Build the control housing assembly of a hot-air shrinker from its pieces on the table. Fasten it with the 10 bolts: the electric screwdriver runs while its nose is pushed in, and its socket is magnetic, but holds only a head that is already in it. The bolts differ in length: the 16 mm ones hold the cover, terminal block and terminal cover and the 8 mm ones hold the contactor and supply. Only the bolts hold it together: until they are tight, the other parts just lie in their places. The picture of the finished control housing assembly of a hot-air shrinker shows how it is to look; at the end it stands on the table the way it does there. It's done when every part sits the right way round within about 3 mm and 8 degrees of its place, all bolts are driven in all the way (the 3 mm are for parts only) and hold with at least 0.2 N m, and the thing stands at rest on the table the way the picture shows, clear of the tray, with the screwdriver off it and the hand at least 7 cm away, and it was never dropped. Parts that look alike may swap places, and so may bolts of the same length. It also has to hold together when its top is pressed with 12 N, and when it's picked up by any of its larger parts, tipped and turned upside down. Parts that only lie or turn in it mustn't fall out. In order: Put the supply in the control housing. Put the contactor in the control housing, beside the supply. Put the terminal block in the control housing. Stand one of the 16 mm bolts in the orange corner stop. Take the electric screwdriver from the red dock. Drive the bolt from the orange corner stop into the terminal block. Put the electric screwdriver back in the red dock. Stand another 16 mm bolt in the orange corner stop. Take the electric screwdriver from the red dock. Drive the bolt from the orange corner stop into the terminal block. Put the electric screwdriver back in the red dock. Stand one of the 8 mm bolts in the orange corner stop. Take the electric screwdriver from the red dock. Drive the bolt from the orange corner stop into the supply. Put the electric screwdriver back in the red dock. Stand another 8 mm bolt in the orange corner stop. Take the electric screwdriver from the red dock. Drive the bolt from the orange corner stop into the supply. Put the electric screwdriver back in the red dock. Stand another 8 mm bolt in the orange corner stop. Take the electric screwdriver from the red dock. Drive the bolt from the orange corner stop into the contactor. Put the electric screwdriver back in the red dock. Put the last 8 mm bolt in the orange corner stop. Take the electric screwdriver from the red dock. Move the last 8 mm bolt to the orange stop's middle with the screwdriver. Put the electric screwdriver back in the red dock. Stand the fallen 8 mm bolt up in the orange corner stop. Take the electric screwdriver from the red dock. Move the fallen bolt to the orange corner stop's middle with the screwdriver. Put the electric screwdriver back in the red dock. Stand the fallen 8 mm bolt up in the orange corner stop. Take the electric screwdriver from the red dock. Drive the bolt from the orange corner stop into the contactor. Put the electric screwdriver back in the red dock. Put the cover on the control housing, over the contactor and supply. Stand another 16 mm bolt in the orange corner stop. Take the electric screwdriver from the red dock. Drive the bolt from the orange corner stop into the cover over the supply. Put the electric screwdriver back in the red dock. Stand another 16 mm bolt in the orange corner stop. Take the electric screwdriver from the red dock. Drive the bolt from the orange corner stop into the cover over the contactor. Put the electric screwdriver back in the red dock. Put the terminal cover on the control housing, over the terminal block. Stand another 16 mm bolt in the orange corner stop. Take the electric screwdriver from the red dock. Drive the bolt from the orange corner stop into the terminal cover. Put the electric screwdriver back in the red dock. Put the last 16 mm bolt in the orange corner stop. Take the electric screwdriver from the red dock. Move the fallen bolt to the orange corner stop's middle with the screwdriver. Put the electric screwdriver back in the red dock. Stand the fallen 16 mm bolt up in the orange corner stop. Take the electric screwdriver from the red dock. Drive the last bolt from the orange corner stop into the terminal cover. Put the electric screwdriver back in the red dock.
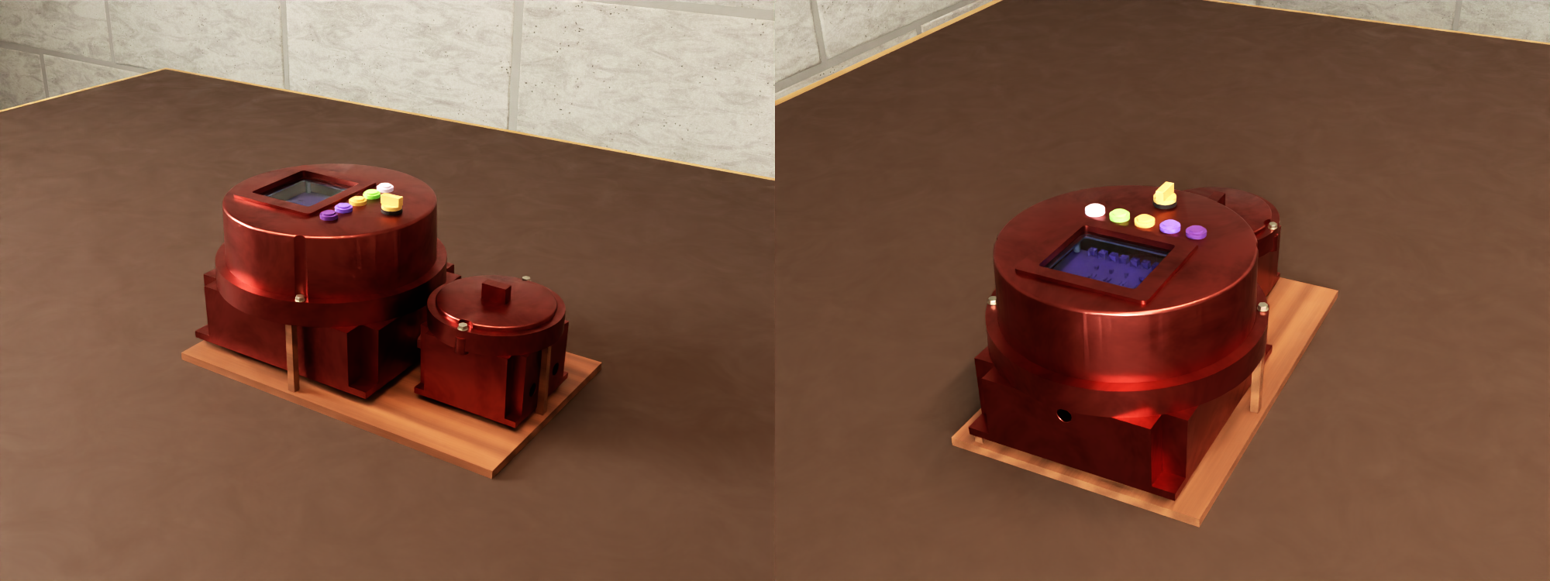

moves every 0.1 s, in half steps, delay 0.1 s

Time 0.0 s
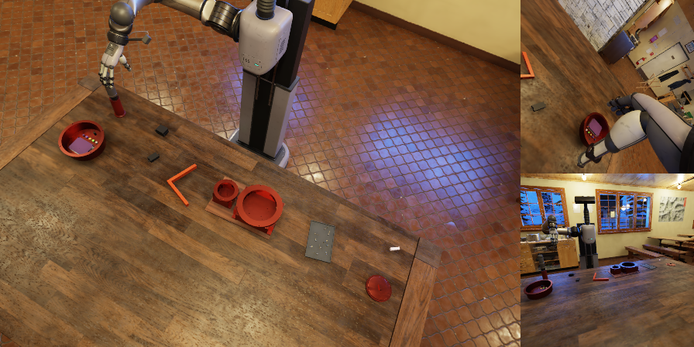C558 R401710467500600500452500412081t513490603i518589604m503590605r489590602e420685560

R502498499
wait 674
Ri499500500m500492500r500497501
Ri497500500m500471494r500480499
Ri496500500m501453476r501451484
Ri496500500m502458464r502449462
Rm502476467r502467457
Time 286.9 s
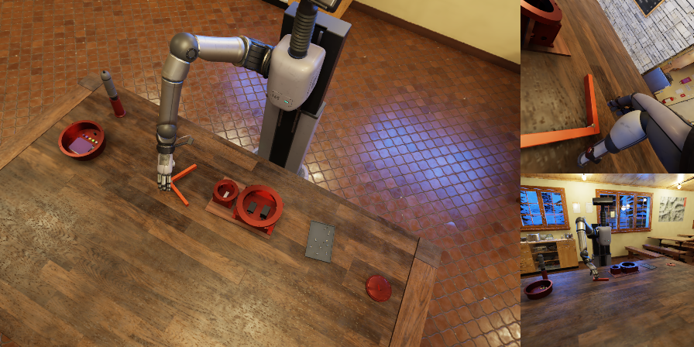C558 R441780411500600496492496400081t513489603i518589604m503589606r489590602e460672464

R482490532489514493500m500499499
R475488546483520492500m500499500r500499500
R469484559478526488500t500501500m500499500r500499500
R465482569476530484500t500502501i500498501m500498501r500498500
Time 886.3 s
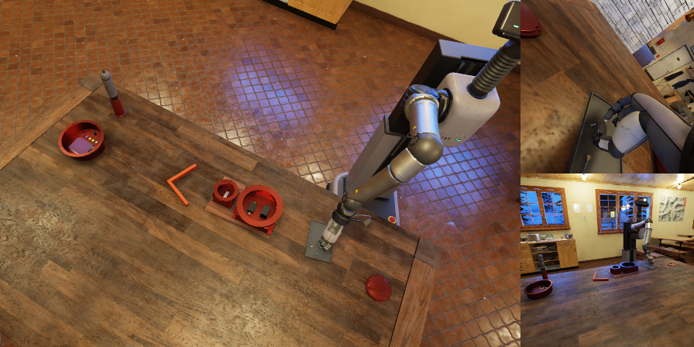C558 R591786351499600497441497419005t515527591i515552592m505537562r492534555e635676383

R506510499
R507510500500498500500
R506510501
R503510501
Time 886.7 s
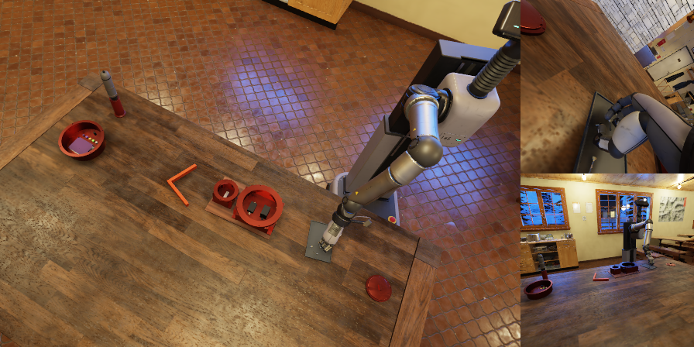C558 R591788351498600498442497418005t515527591i515552592m505537562r492534555e635678382

R501510502
R501510502
R503508501
R503506501
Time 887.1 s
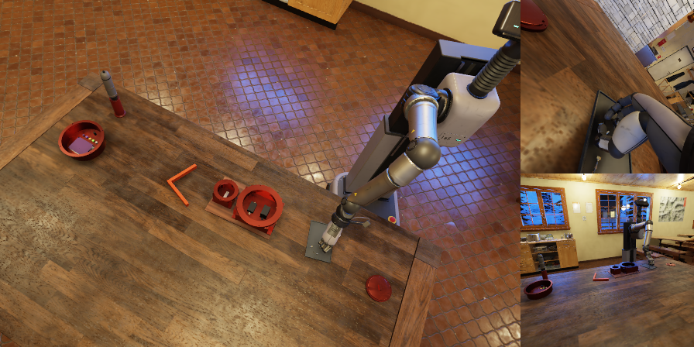C558 R591790351499600498442497418005t515527591i515552592m505537562r492534555e635680382

R503504501
R501504502
R501504502
R501504502
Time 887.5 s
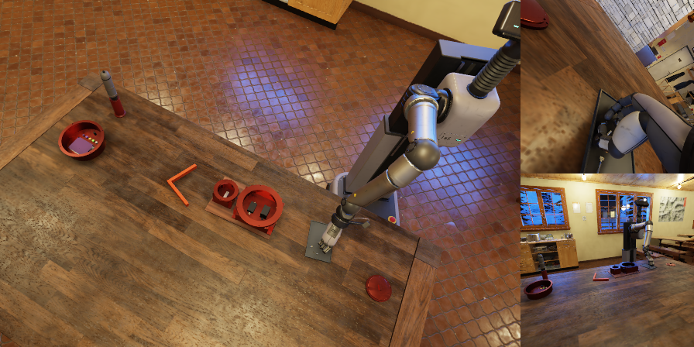C558 R591791351499600497442497418005t515527591i515552592m505537562r492534555e635682381

R501498502
hold
hold
hold
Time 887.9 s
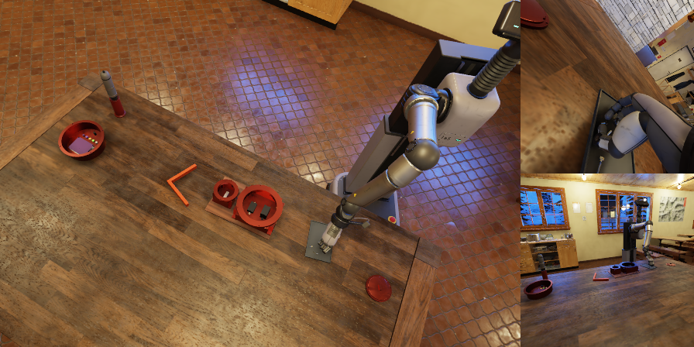C558 R591791351499600497442497418004t515527590i515552592m505537562r492534555e635682382

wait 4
Rt500502499i500498499
Rt500504498i501496498m500500498r500500499
R501500502t500505498i501495498m500500497r500500497
hold
Rm500500497
R503500501t500502500i500498500m500500497r500500498
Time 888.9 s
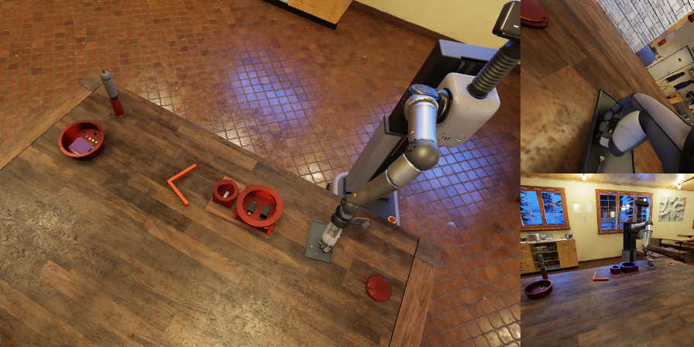C558 R591791351499600498442497418000t515531589i516547590m505537560r492534553e635682382

Ri500499500r500500498
R503500501t500502500i500498500m500500497r500500498
R501500502i500499500r500500498
R501500502t499497502i499503502m500500502r500500505
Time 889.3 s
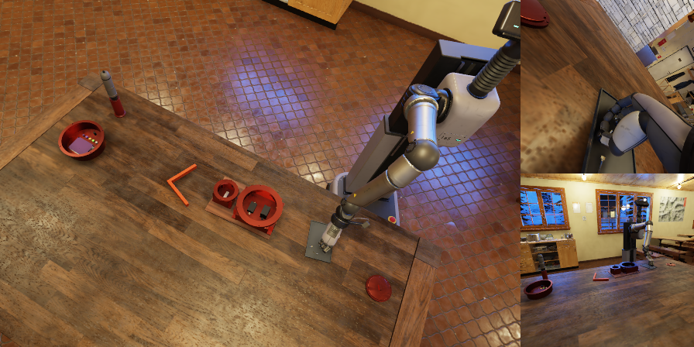C558 R591791351499600497442497418000t515533589i516546590m506537557r492534551e635682381

R501502502
Rt499496502i499504502m500500503r500500505
R501500502t500497502i499503502m500500502
Rm500500502
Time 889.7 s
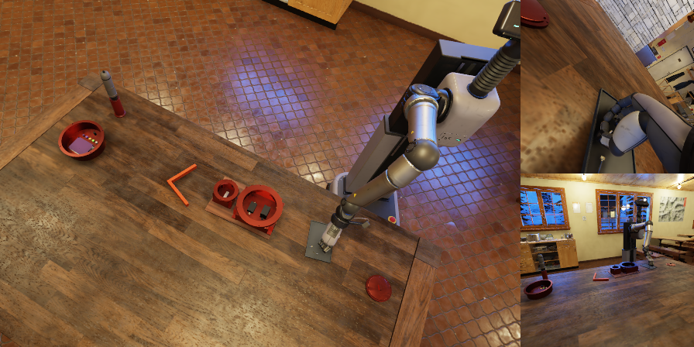C558 R591791351499600497442497418000t514532590i516547591m506537559r492534555e635682381

Rt500500501i500500501m500500504
Rt500503499i500497499m500500501r500500498
Rt501505498i501496498m500500498
R501500502r500500497
Ri500498500m500500497
